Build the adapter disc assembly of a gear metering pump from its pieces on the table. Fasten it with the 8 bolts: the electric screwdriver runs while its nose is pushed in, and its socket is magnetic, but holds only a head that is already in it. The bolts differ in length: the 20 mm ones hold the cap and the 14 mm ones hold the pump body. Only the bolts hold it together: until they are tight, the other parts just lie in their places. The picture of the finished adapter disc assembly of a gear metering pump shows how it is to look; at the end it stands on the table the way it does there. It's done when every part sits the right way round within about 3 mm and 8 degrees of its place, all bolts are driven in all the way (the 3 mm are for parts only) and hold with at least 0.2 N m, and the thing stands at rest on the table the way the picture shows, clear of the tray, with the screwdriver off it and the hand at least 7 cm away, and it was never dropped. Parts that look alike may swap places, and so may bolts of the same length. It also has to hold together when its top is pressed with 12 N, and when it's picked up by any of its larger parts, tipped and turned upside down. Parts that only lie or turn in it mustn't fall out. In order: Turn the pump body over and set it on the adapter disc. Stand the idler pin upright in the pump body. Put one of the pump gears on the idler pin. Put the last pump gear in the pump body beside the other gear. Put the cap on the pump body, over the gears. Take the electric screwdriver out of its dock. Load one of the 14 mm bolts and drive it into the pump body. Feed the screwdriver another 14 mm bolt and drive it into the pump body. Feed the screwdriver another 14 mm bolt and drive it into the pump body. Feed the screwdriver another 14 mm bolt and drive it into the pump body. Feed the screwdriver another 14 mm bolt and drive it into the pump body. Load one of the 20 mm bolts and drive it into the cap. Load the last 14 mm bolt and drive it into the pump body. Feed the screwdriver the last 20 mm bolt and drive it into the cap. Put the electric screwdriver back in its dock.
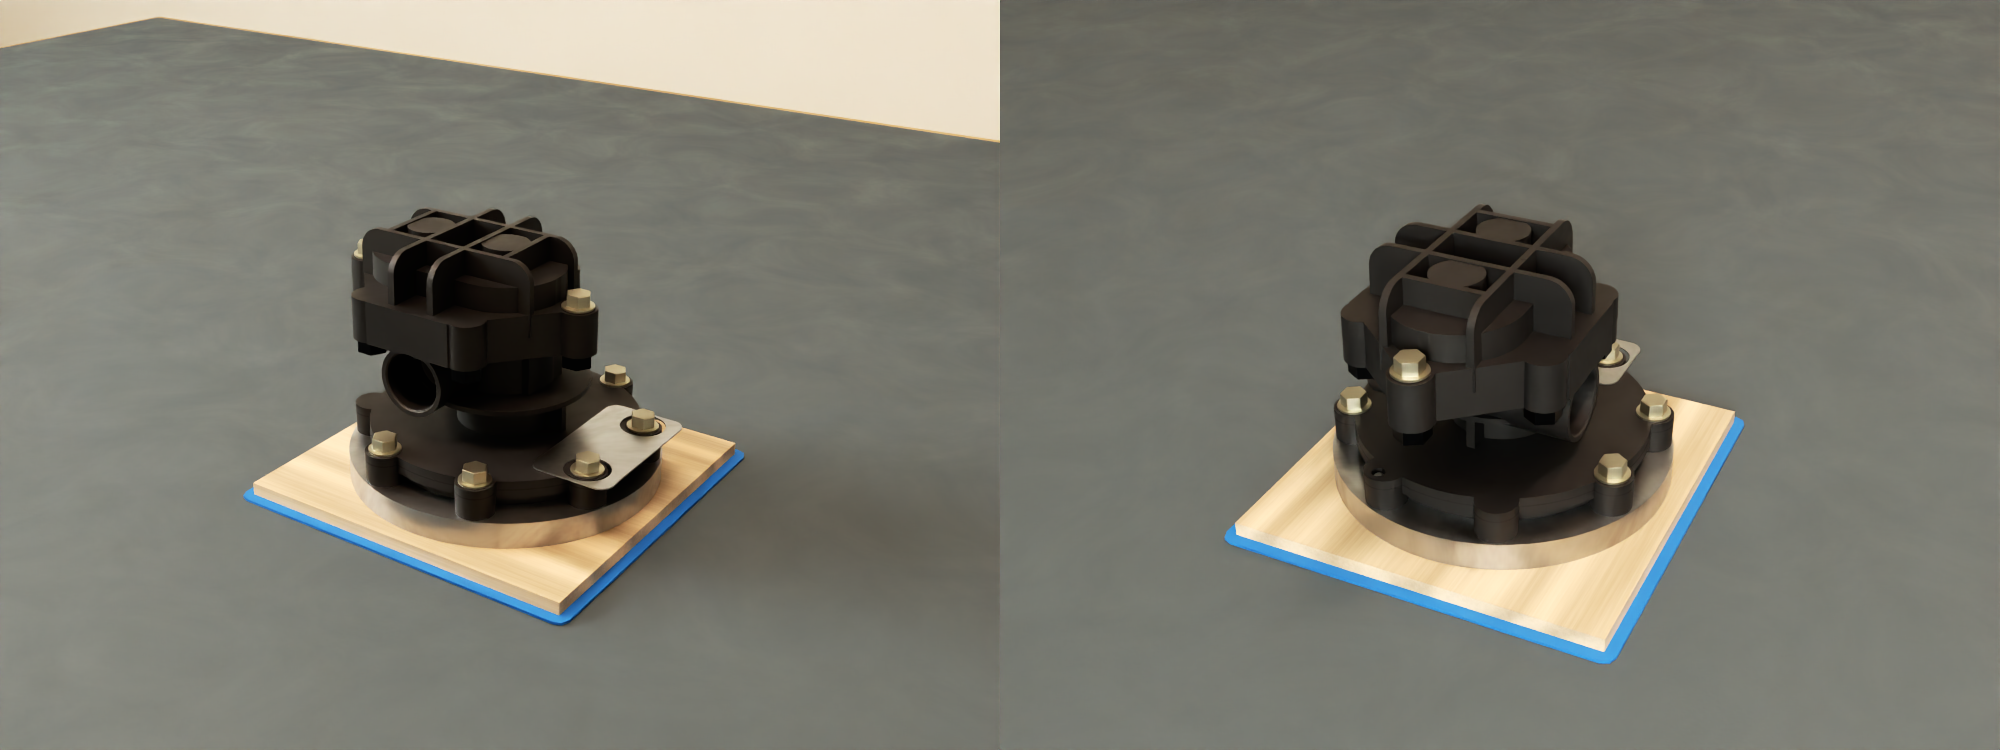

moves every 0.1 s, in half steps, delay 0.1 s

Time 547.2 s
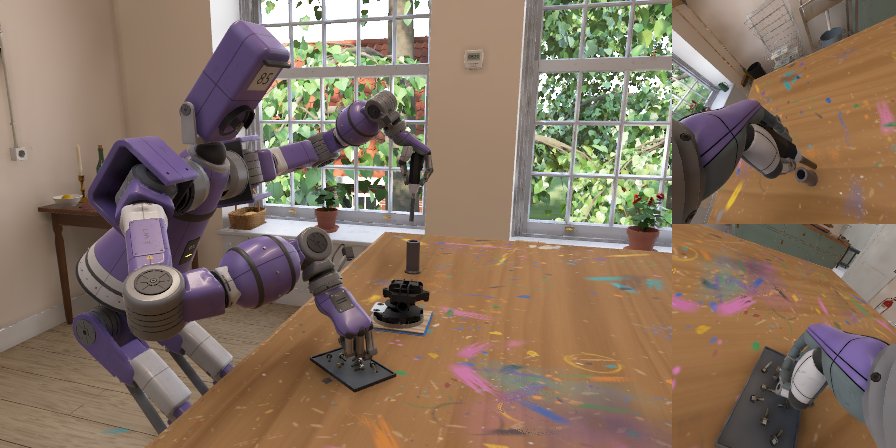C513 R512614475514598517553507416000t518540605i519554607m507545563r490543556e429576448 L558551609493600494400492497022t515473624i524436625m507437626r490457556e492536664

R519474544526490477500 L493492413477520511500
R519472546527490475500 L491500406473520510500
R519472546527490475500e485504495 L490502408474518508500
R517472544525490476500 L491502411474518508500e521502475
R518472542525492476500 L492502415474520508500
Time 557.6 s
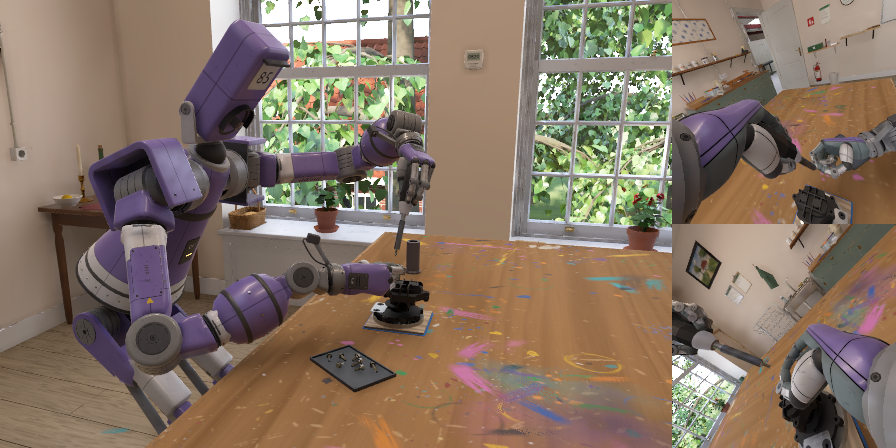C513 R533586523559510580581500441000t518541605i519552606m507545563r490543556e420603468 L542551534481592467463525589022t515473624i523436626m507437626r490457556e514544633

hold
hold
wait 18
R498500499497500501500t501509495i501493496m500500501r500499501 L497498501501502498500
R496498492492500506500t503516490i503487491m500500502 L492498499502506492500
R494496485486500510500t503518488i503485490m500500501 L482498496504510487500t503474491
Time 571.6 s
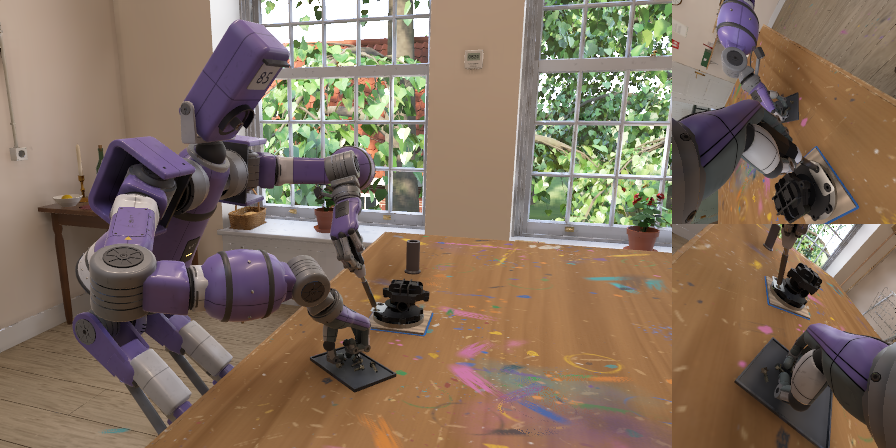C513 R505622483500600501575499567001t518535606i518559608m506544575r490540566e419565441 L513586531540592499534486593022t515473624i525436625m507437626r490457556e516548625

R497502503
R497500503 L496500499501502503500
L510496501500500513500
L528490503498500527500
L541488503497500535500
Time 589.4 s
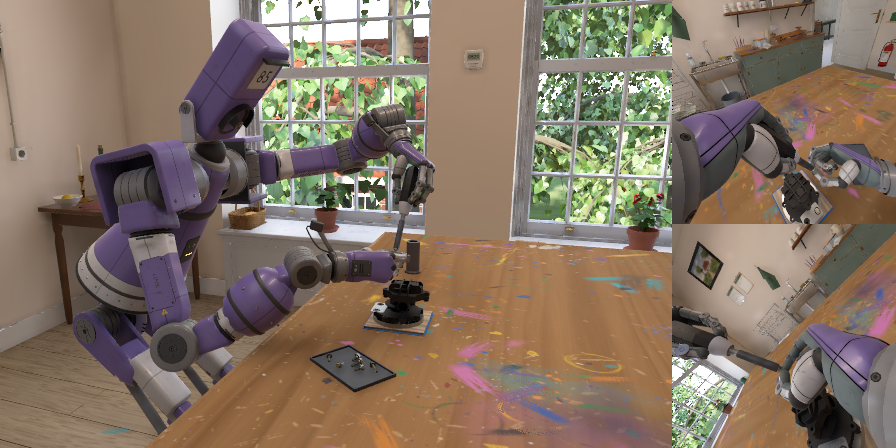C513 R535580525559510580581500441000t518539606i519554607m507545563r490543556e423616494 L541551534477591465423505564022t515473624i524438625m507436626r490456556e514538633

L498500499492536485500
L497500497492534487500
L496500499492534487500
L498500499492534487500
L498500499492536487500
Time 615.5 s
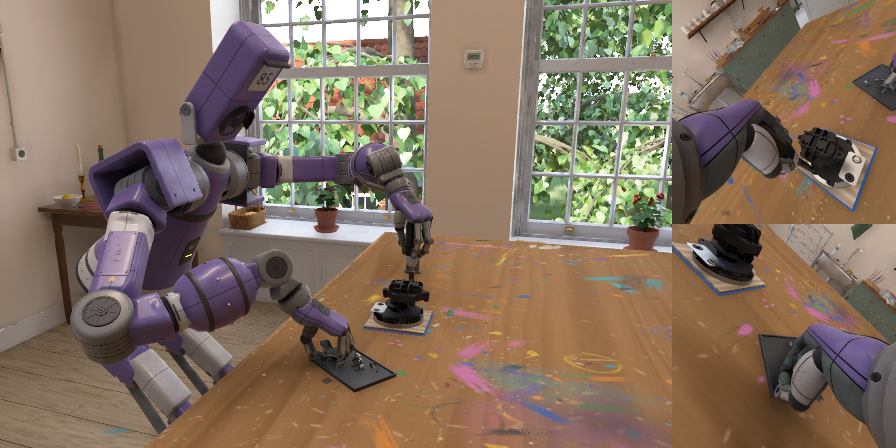C513 R497622484500600500600500493000t517536606i518558608m506544574r490540566e407587450 L546582542501600498437502578022t513473624i524438625m506435626r490457556e513547635

L520500523481500519500
L525502527476500522500i499510497
L528502530474500521500
L526502530477500520500t503472490
L520504523482500515500t503473490
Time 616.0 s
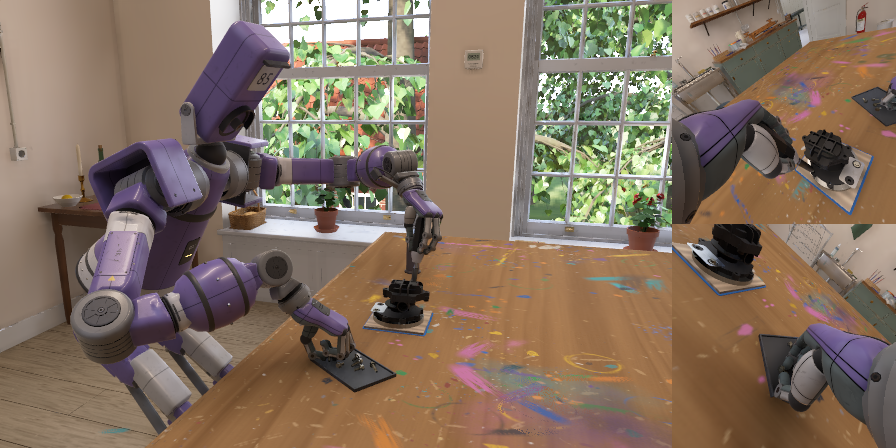C513 R497622484500600500600500493000t517536606i518558608m506544574r490540566e407587450 L551582548485597480437506577021t513473624i524438625m505435626r490457556e510551642

L512502514489500509500i498509497
L504500508t502474491
L501498503499498502500
Le500492500
L501500498500500500500
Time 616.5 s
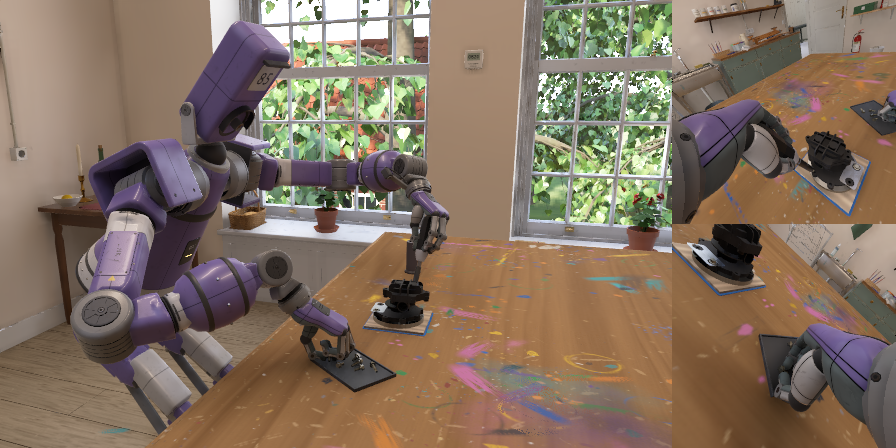C513 R497622484500600500600500493000t517536606i518558608m506544574r490540566e407587450 L554583551477593471436508576021t514473624i524438625m505435626r490457556e508553645

L500498500
hold
Lt503474491
hold
hold
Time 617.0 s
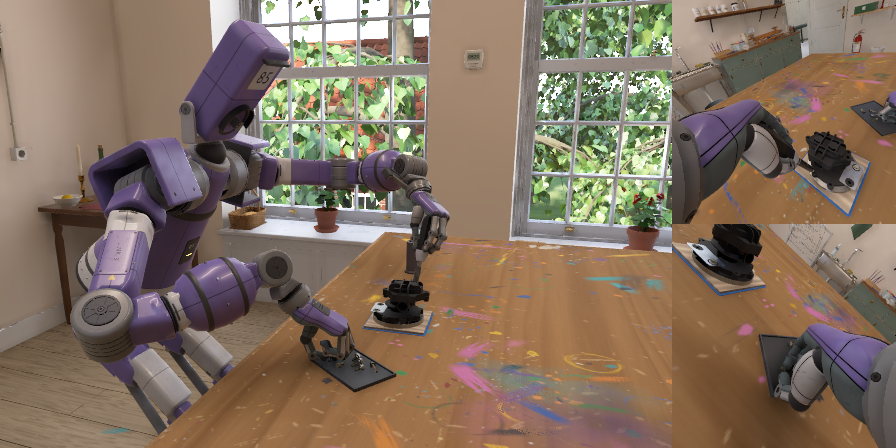C513 R497622484500600500600500493000t517536606i518558608m506544574r490540566e407586450 L554583551477593471436508576021t514473624i524438625m505435626r490457556e508552645

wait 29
Lm500516493
L500500500i498510496
L501506498
L501510498497500501500t503474491
L500510500t503472490
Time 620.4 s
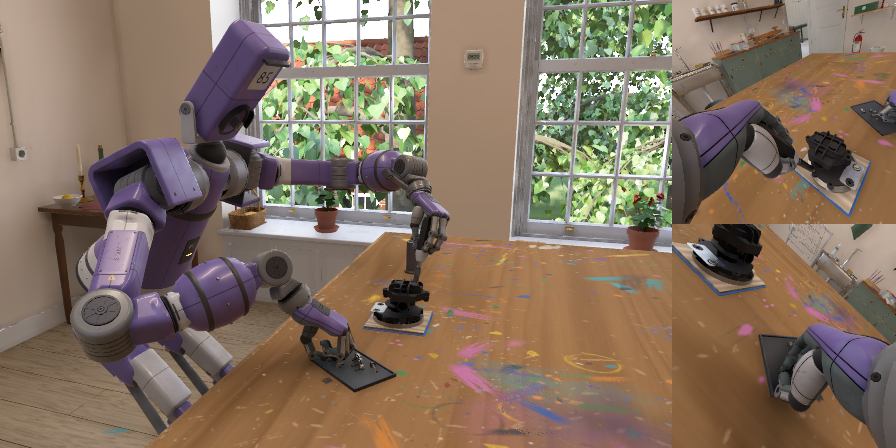C513 R497622484500600500600500493000t517536606i518558608m506544574r490540566e407586450 L554583551477593471436508576021t514473624i524438625m506435626r490457556e508552645

L500506500i498511496m500517492
L500504500t503471489
L502504501
L501504503
L501504503
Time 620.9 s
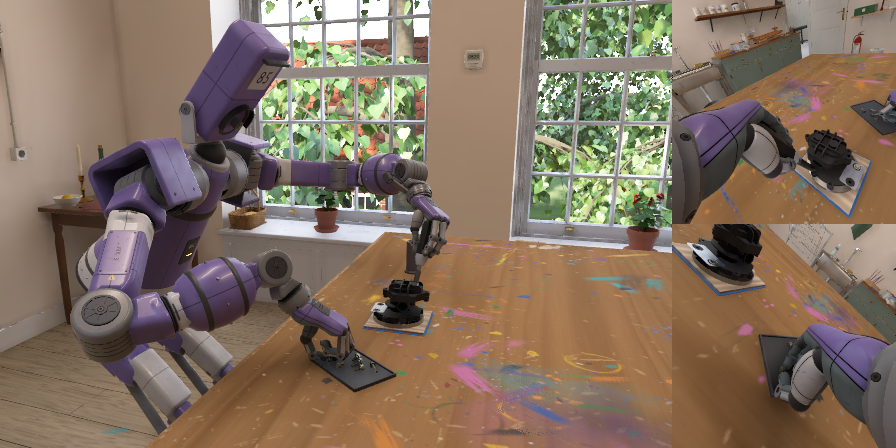C513 R497622484500600500600500493000t517536606i518558608m506544574r490540566e407586450 L554586551477592470436509576021t515473624i524438625m507435626r490457556e508553645

L503502503
L503502503503500499500
hold
L497500497506500494500
L485496482515500486500i497512496
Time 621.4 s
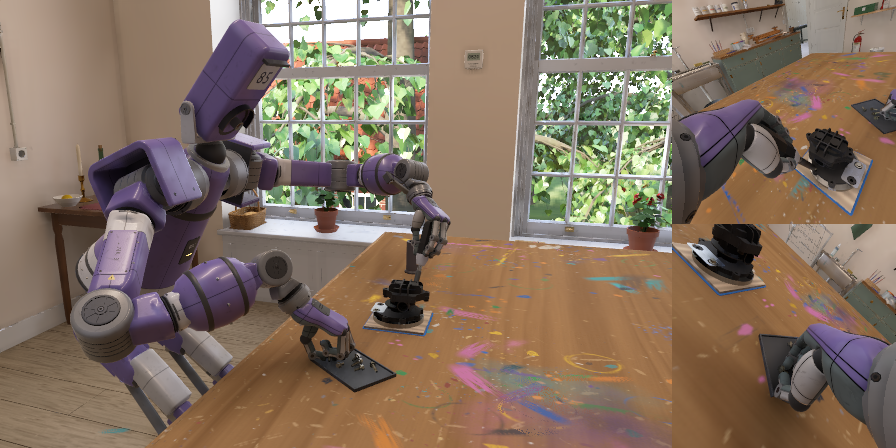C513 R497622484500600500600500493000t517536606i518558608m506544574r490540566e407586450 L554586552477593470436508576021t515473624i524438625m507435626r490457556e508553645

L474492470523500480500
L469492465526500477500
L470496463526500477500
L473498466524500478500
L479496474516500482500e516482471
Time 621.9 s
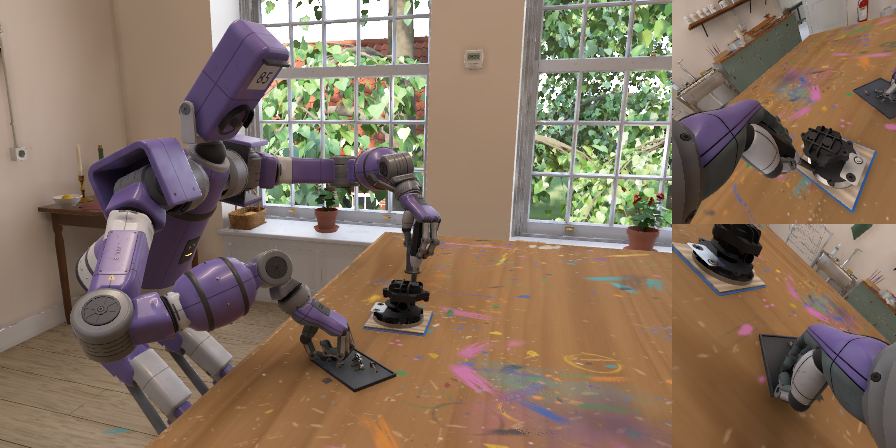C513 R497622484500600500600500493000t517536606i518558608m506544574r490540566e407586450 L549585545493599489437504578022t515473624i524438625m507435626r490457556e511549639

L486496485509500490500
L496498494504500495500
L499498497
hold
hold
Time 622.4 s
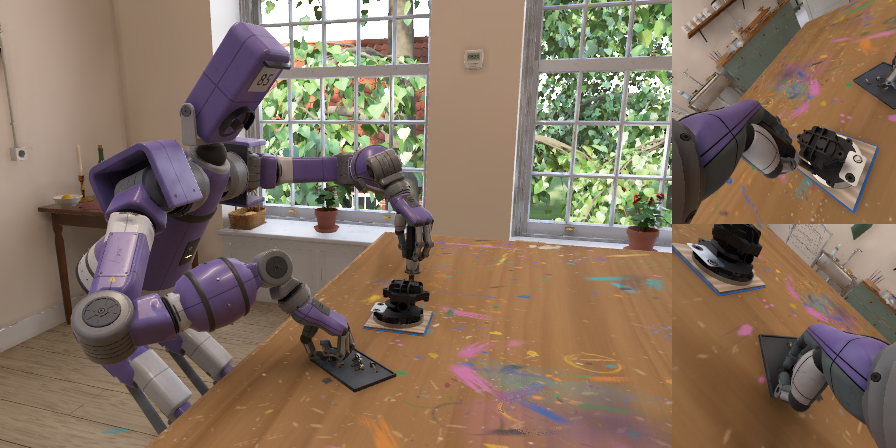C513 R497622484500600500600500493000t517536606i518558608m506544574r490540566e408587450 L546585542502600498437502578022t515473624i524438625m507435626r490457556e513547635

hold
hold
hold
hold
Li498511496
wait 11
Lt501471489
hold
hold
L500494500
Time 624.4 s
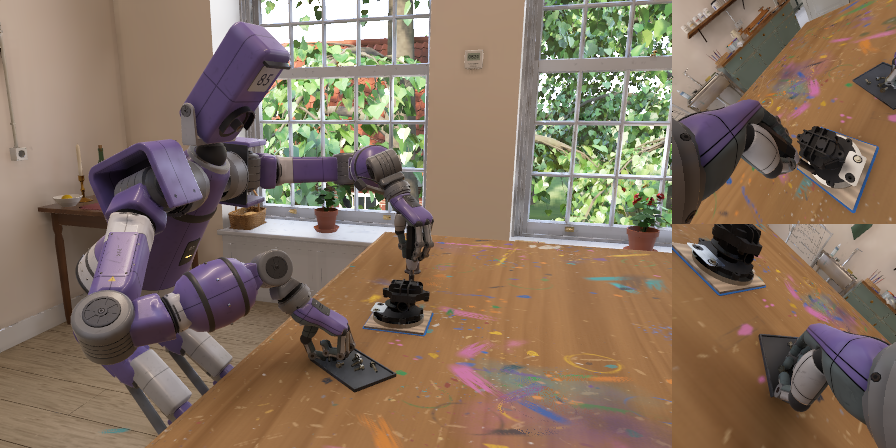C513 R497622484500600500600500493000t517536606i518558608m506544574r490540566e408587450 L546585542502600498437502578022t515473624i524438625m507435626r490457556e513547635

L501484498
L502478501497500501500
L508484509492500506500
L515494520486500512500t502470489
L521500526479500518500
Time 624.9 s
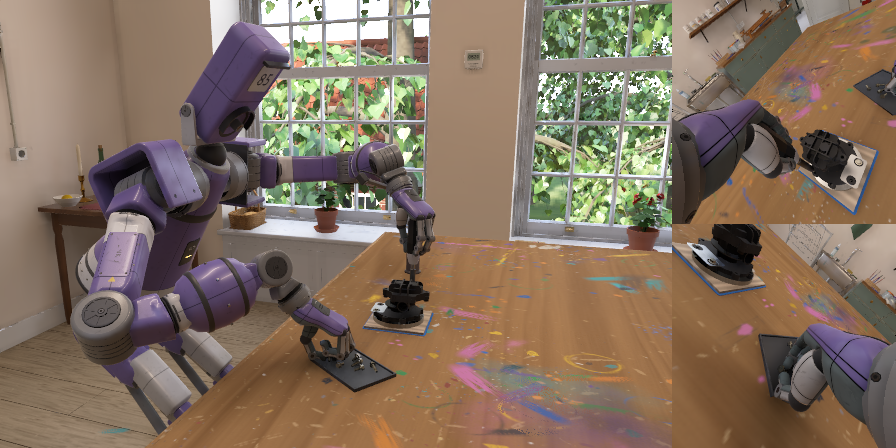C513 R497622484500600500600500493000t517536606i518558608m506544574r490540566e408587450 L547582543499600494437504578022t515473624i524438625m507435626r490457556e513546636

L524502531476500522500m498518492
L525502532475500524500i498511497
L522502528477500520500
L518502523482500515500t502471489
L511502516489500509500m499517492
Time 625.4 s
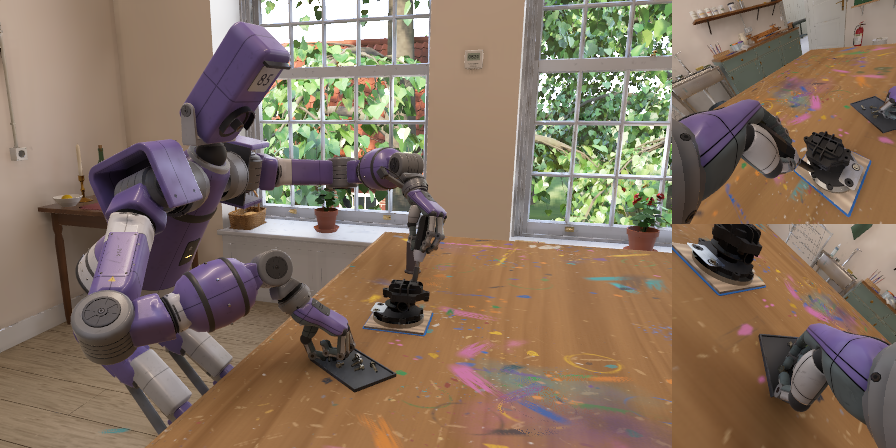C513 R497622484500600500600500493000t517536606i518558608m506544574r490540566e408587450 L552583550480594474436508577021t515473624i523438625m506435626r490457556e509551644

Lt502472490i499510497
L501498503t502473490
Lm500516493
L500498500
Li498509497
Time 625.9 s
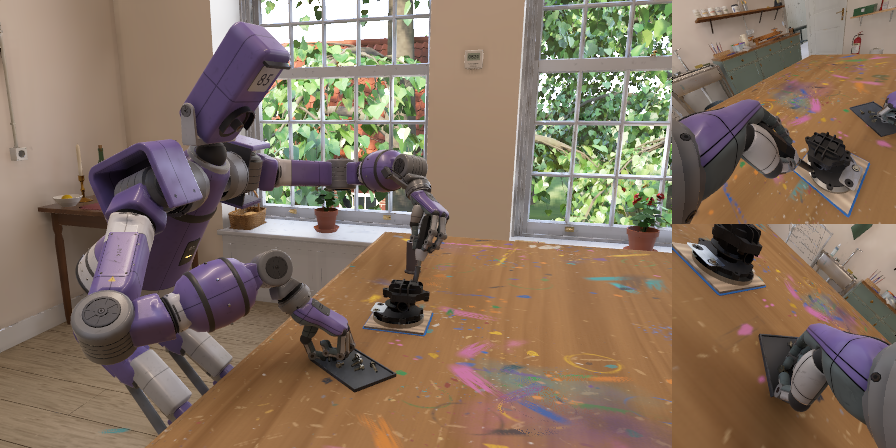C513 R497622484500600500600500493000t517536606i518558608m506544574r490540566e408587450 L554583551477593470436509576021t515473624i524438625m505435626r490457556e508553645

hold
Lt502474491
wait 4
Lt501473491
hold
hold
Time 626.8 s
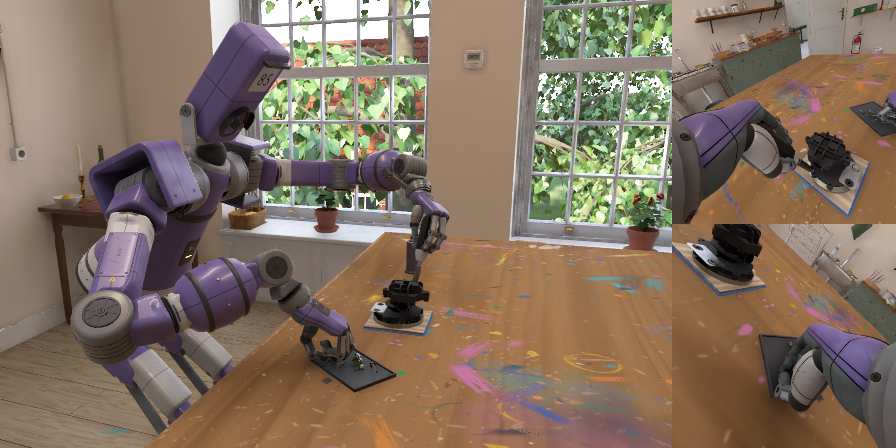C513 R497622484500600500600500493000t517536606i518558608m506544574r490540566e408587450 L554583551477593470436509576021t514473624i523438625m505435626r490457556e508553645

hold
Lt502474491
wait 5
Lt501474491
hold
hold
hold
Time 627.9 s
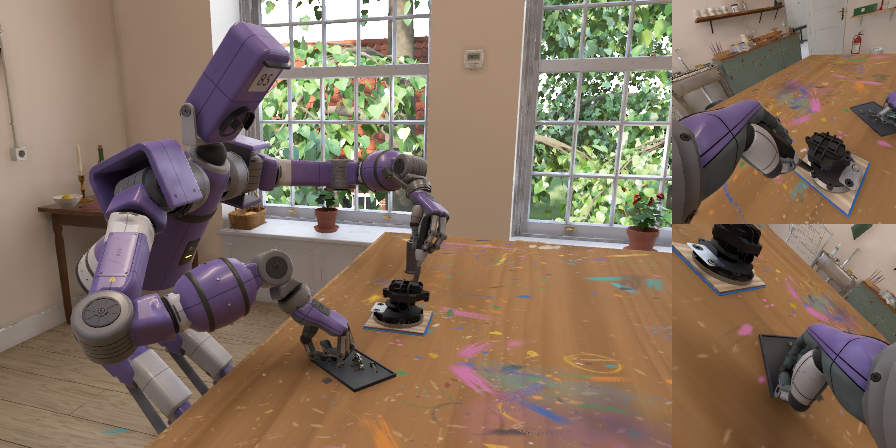C513 R497622484500600500600500493000t517536606i518558608m506544574r490540566e408587450 L554583551477593470436509576021t514473624i523438625m505435626r490457556e508553645

Lm501516493
hold
hold
Lt502475491m499515493
hold
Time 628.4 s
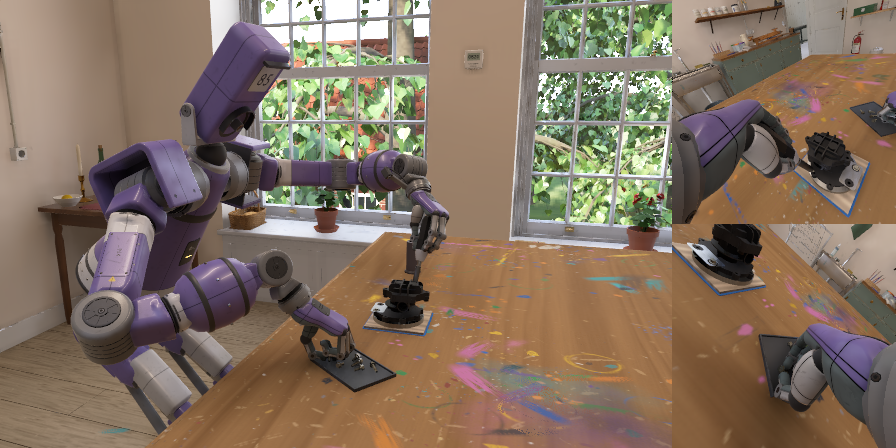C513 R497622484500600500600500493000t517536606i518558608m506544574r490540566e408587450 L554583551477593470436509576022t513473624i524438625m507435626r490457556e508553645

hold
Lt503474491
Lt503473491m499516493
hold
hold
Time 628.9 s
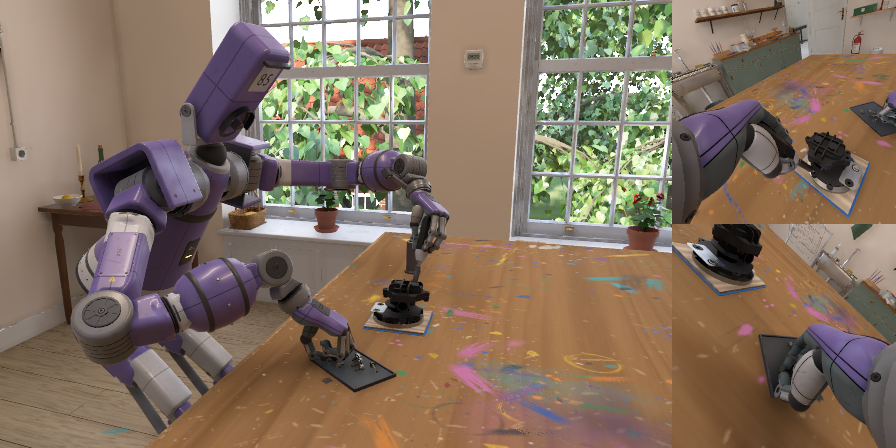C513 R497622484500600500600500493000t517536606i518558608m506544574r490540566e408587450 L554583551477593470436509576022t514473624i524438625m507435626r490457556e508553645

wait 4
L502502501t503474491
L504508499499498502500
L504512499
L502510501t503473491
L500506500e497496501
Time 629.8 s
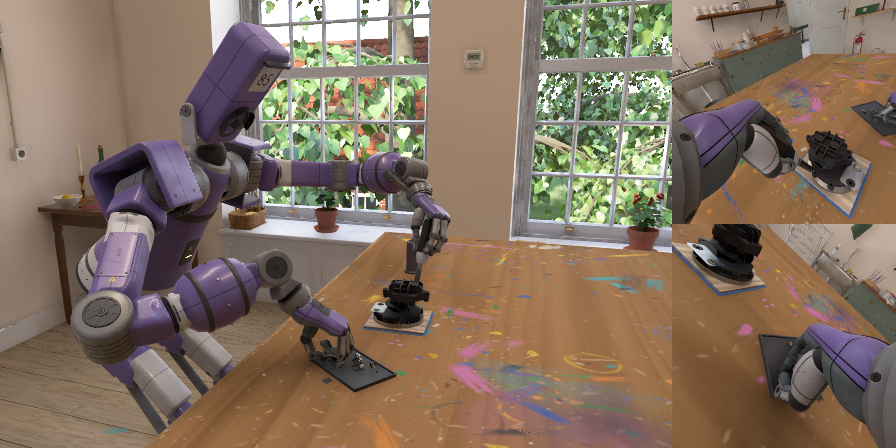C513 R497622484500600500600500493000t517536606i518558608m506544574r490540566e408587450 L554585551477592470435508576022t514473624i524438625m507435626r490457556e508553645

L500504500
L500504500
L500506500
L501504503500500500500t503474491
L503504503
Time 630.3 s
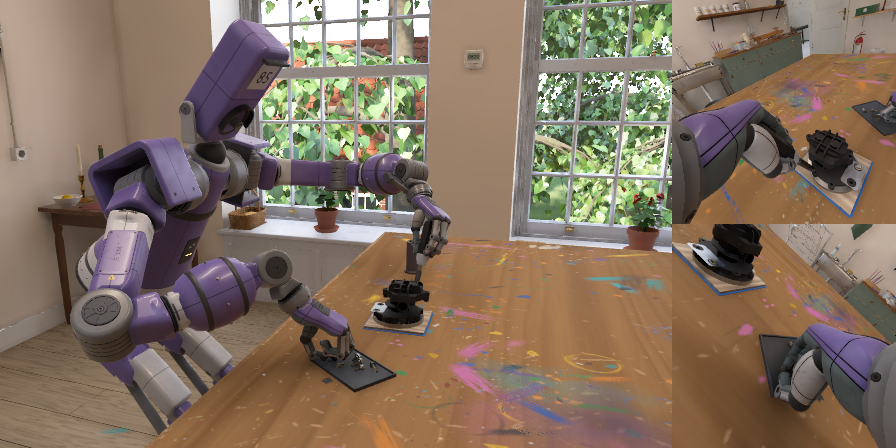C513 R497622484500600500600500493000t517536606i518558608m506544574r490540566e407586450 L554585551477592469435509576022t514473624i524438625m507435626r490457556e508553645

hold
L501504503503500499500t502473490
L494500494509500492500
L482494479518500483500
L471494467526502477500i498511496
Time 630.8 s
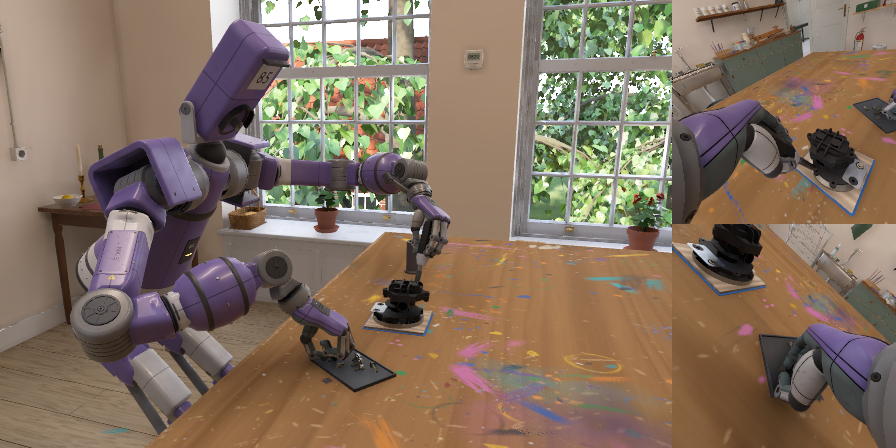C513 R497622484500600500600500493000t517536606i518558608m506544574r490540566e407586450 L554585551480594473435508576022t516472624i524437625m507435626r490457556e508553645

L468496464529502476500
R500500500 L469500465526500477500
L472504470523500480500t501472490m499517493
L480506479517500487500t501471489
L489508488509500492500i498512496m499517492e507490485
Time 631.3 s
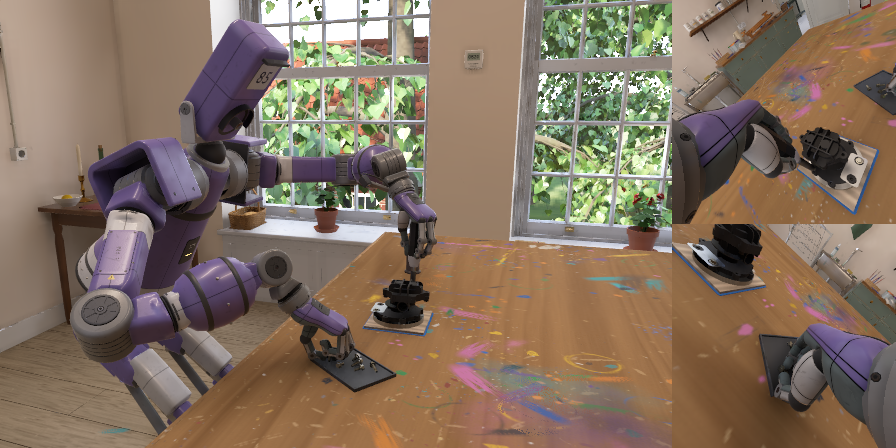C513 R497622484500600500600500493000t517536606i518558608m506544574r490540566e407586450 L547584543499600495437504578021t516472624i524437625m507435626r490457555e512548637

L496508494
hold
hold
hold
hold
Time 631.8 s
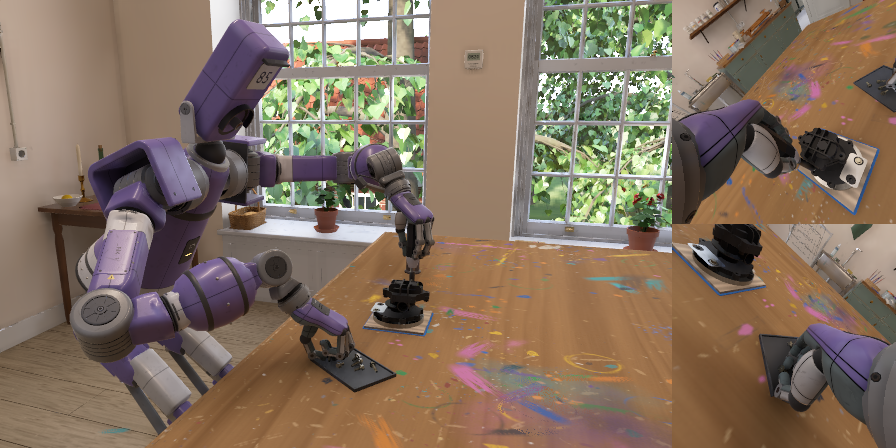C513 R497622484500600500600500493000t517536606i518558608m506544574r490540566e407586450 L546584542502600497437503578021t516472624i524438625m507435625r490457555e513546635

hold
hold
hold
hold
hold
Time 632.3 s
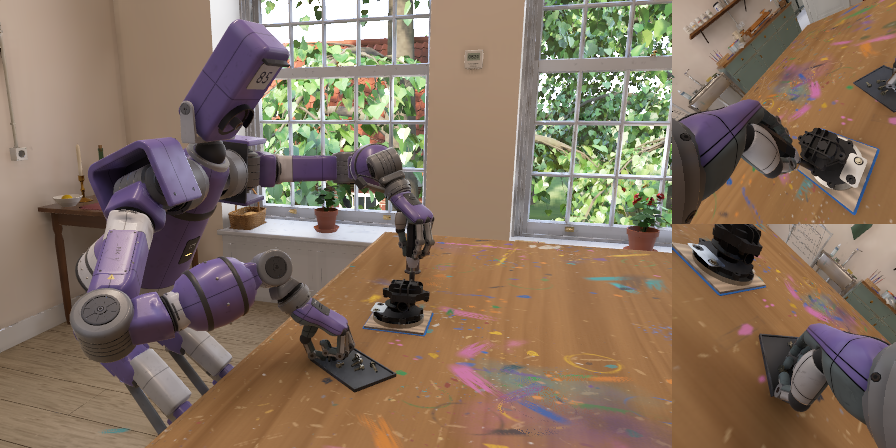C513 R497622484500600500600500493000t517536606i518558608m506544574r490540566e407586450 L546584542502600497437503578021t516472624i524438625m507435625r490457555e513546635

hold
hold
hold
hold
hold
